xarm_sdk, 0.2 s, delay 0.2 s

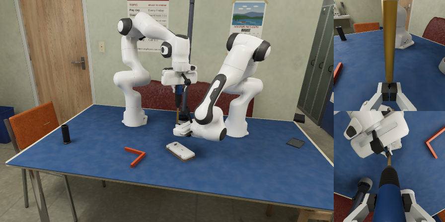R 323 -6 351, 0 -1 -100, 54 -84 1, 37. L 327 1 140, -49 -86 -14, -87 50 0, 1. Camera 1489 128 681, -92 -16 -36, -18 98 2
right.set_servo_cartesian([322.6, -6.4, 351.4, 179.6, 0.1, 32.9])
right.set_gripper_position(392)
left.set_servo_cartesian([327.3, 1.1, 140.1, -179.6, -82.1, -120.1])
left.set_gripper_position(16)

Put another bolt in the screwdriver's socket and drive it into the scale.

right.set_servo_cartesian([323.0, -6.7, 350.1, 179.5, 0.1, 18.3])
right.set_gripper_position(286)
left.set_servo_cartesian([327.6, 1.3, 141.0, -179.5, -82.2, -120.2])
left.set_gripper_position(30)
